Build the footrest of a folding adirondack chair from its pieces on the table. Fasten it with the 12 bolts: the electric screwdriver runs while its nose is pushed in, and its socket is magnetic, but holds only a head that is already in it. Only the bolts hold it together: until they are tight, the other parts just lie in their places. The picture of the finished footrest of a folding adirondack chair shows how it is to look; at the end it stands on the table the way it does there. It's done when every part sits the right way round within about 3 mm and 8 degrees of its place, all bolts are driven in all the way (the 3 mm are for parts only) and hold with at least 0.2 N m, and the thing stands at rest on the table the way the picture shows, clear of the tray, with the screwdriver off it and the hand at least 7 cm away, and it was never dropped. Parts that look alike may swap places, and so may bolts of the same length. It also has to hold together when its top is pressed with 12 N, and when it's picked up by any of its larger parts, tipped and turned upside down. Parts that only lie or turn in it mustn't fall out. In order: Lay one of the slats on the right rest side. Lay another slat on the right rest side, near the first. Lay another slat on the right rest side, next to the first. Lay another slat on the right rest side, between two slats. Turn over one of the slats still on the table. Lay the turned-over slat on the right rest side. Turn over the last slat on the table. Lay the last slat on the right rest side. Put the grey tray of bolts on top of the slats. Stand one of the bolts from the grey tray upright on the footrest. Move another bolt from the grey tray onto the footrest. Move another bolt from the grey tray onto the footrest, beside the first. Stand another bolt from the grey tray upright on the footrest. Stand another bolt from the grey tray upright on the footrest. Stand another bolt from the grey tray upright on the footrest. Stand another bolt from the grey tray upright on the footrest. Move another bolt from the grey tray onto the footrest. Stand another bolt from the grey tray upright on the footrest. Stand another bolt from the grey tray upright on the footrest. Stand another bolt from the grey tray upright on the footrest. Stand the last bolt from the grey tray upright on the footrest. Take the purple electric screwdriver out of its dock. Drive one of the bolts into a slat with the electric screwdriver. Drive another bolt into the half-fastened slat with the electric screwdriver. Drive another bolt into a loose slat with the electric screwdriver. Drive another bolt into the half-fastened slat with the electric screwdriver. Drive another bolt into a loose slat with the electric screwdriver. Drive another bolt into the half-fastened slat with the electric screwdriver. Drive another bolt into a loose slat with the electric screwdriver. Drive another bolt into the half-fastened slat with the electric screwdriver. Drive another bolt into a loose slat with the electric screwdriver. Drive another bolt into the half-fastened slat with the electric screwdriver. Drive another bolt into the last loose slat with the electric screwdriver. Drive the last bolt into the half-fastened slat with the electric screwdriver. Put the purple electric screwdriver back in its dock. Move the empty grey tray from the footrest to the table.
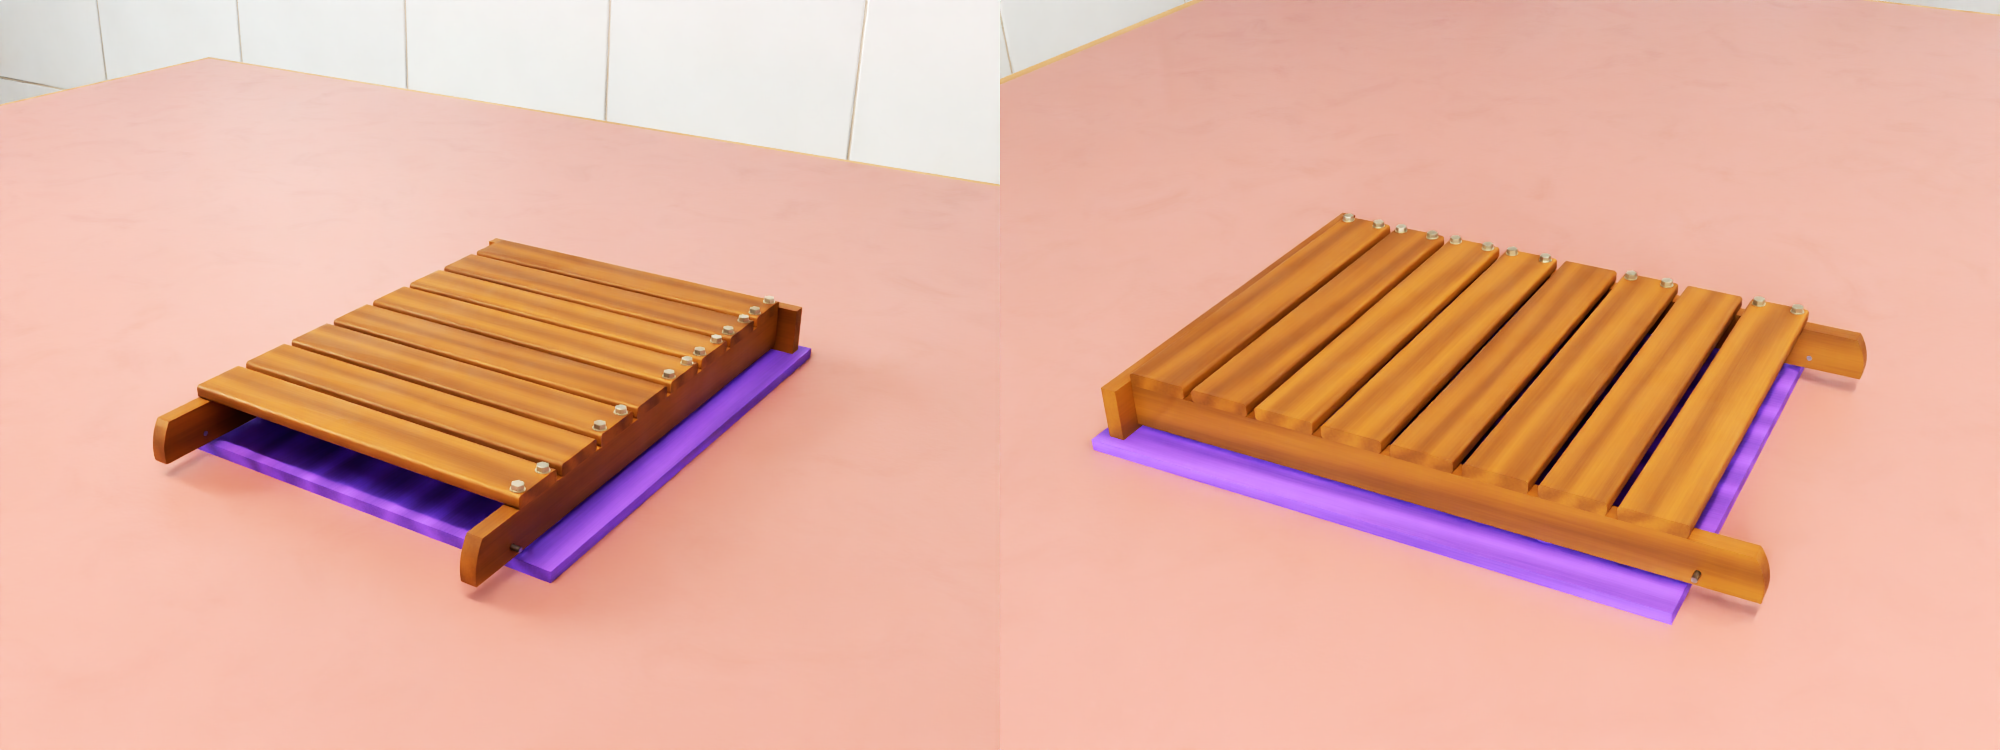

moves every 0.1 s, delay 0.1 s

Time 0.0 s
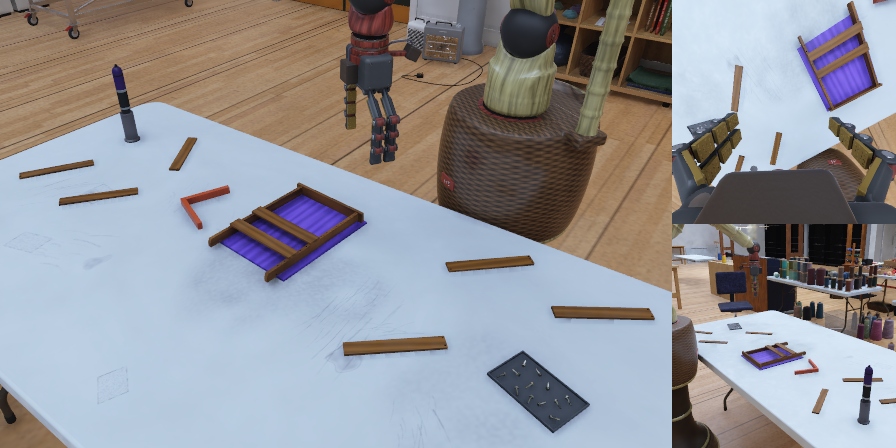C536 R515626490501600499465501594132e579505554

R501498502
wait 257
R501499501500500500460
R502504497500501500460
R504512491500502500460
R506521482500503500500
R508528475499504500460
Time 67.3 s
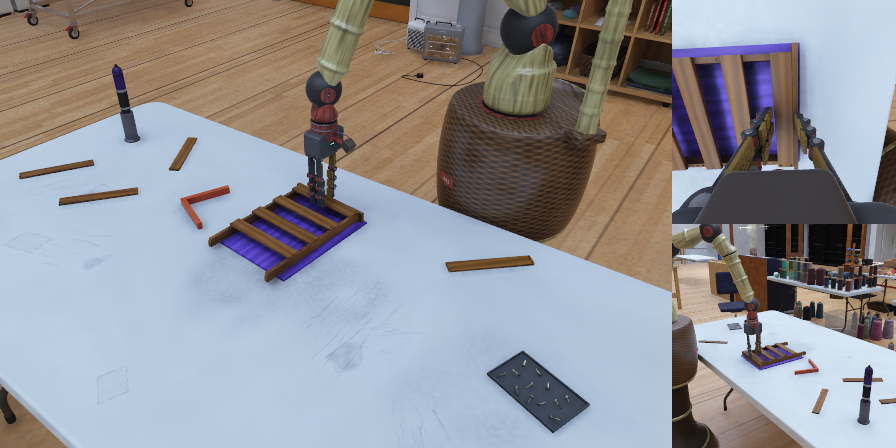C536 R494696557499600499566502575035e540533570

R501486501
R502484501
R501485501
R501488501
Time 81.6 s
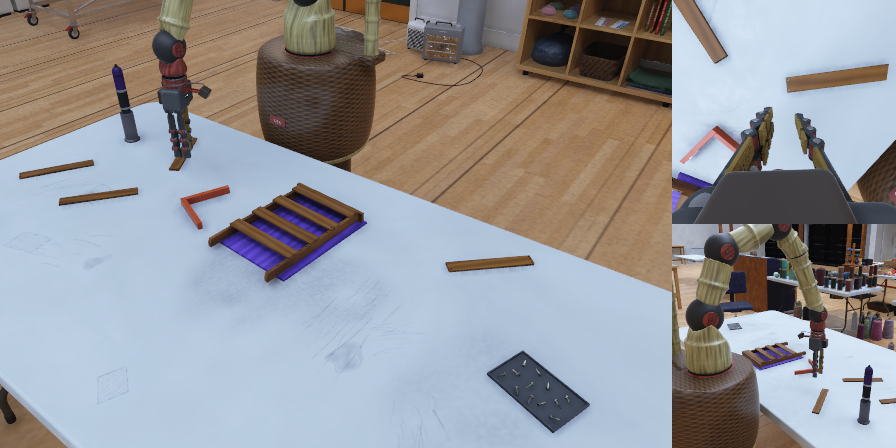C536 R397688605500600499516501599035e432528644

R474494485500494500500
R464498480500492500500
R457499476500490500500
R454498474500489500500
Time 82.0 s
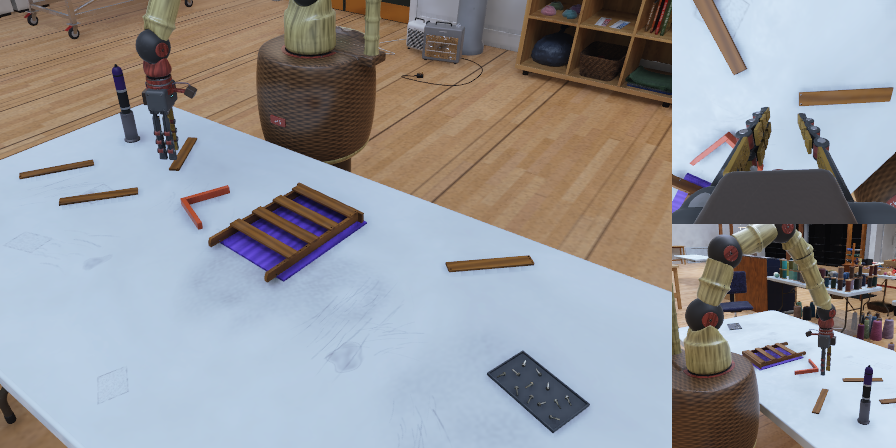C536 R386686599500600499507501600044e427531642

R454497473499489500500
R456498472499489501500
R456499472499489501500
R456500473500489501500
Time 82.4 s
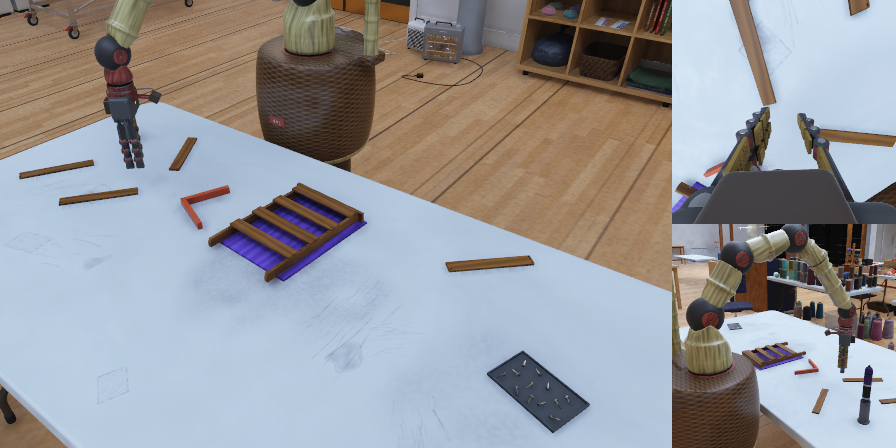C536 R364686585501600499488501599044e415544636

R459502475500490501500
R466505479499492501500
R479507487499495501500
R490508495
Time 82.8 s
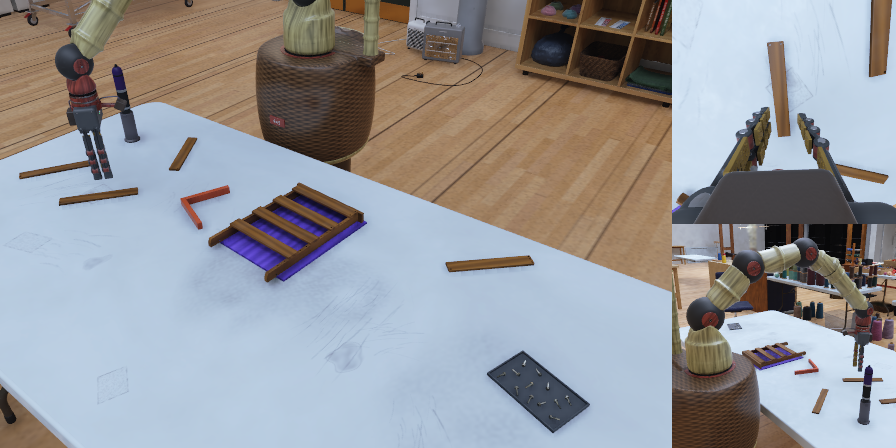C536 R348688576501600500476501597044e409554632

R498504499499499501500
R501500501
hold
hold
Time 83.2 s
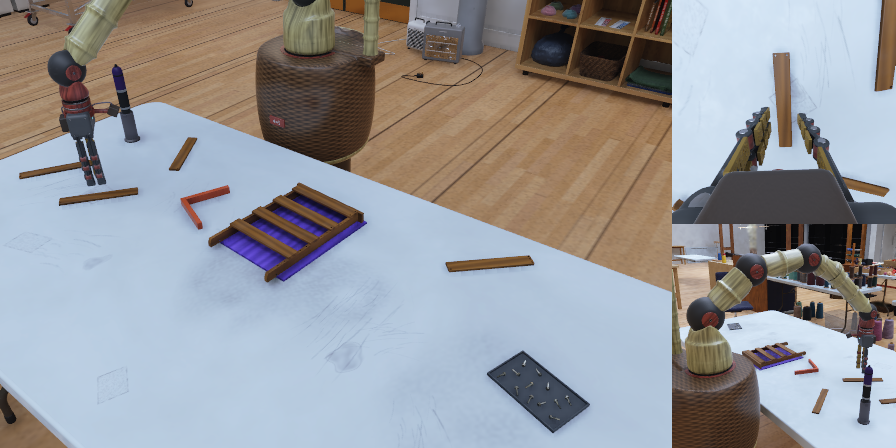C536 R345690575501600499473501596044e407557631

hold
hold
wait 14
R500503500
R499512500
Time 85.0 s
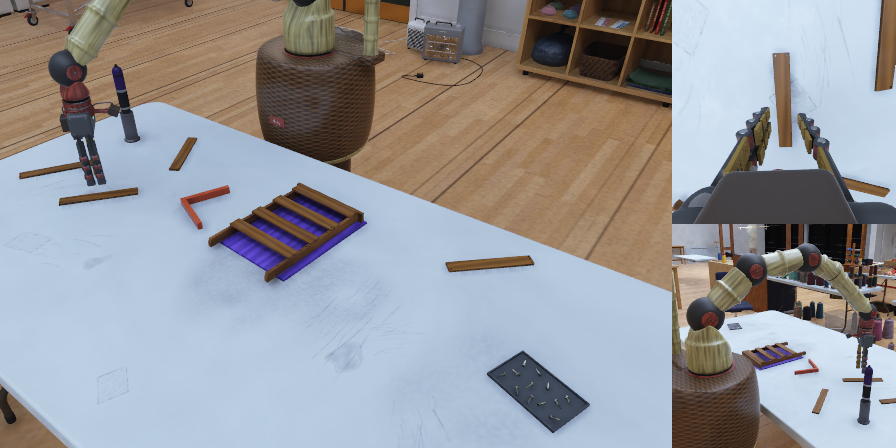C536 R345691575501600499473501596044e407557631

R498519500
R497521499
R498519500
R499514501
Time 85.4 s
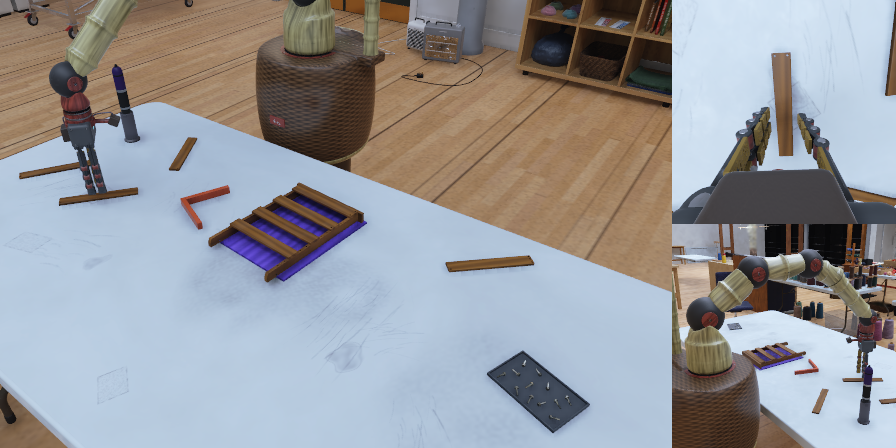C536 R344700574501600499473501596044e405565629

R500508501
R501505501
R501502501
R501500501
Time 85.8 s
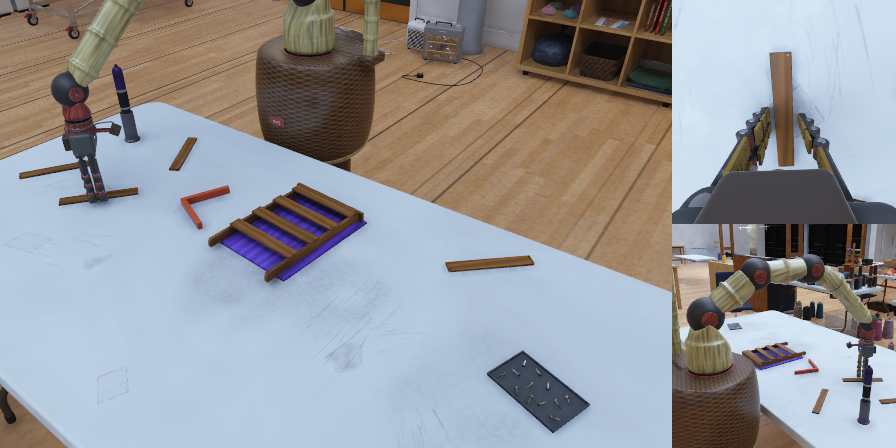C536 R344704574501600499474501596044e404568629

R501498501500500501483
R501498501
hold
hold
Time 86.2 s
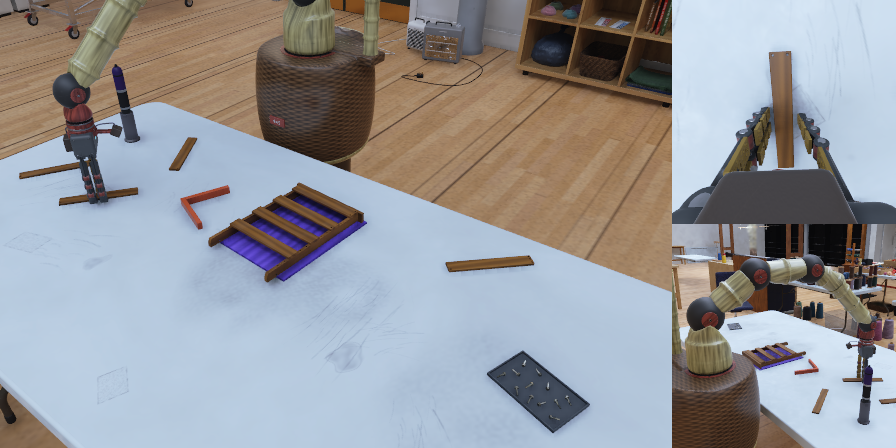C536 R344704574500600499473501596044e404567629

hold
hold
hold
hold
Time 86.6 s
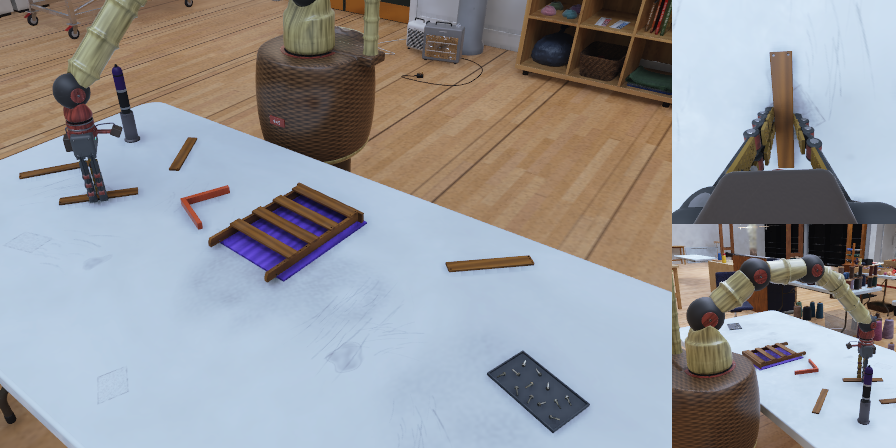C536 R344704574500600499473501596031e404567628

hold
R501498501500500500495
hold
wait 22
R501495500
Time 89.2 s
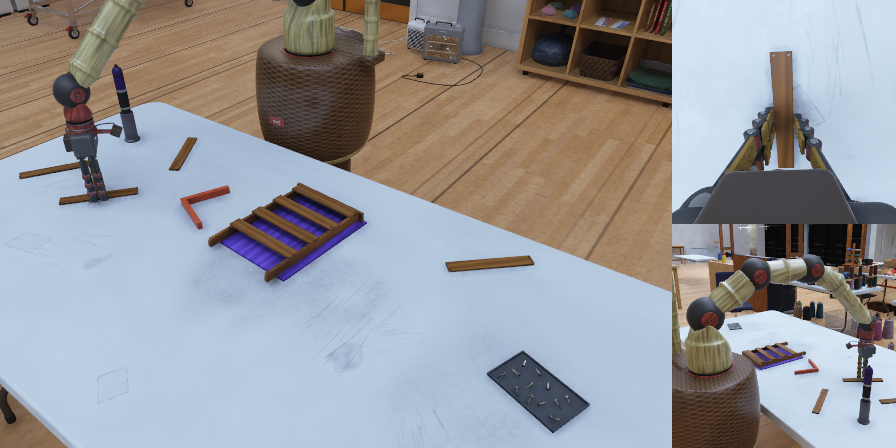C536 R344704574500600499473501596030e404568628

R501488500
R503478500500499500500
R508469499500497500500
R516465496500493500500
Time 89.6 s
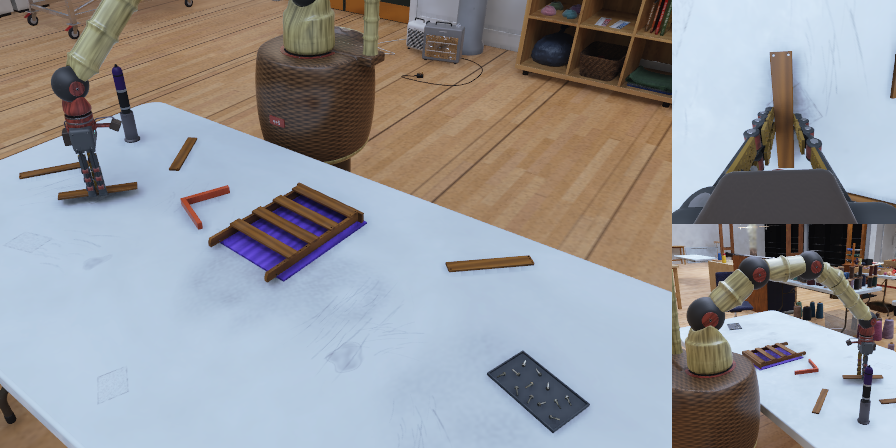C536 R345696574500600499472501596030e407561630

R530468492500486499500
R542476488500480499500
R550484486501477500500
R554490486501476500500
